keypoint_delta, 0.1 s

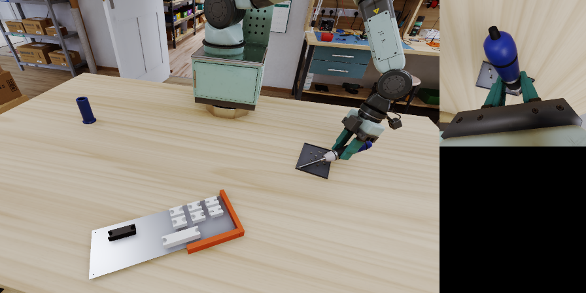R 387 433 549, -29 95 -5, 19 0 -98, 32. Camera 1247, 2 61 79, 100 -3 0

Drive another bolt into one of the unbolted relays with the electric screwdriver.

R500500490511501472497501535
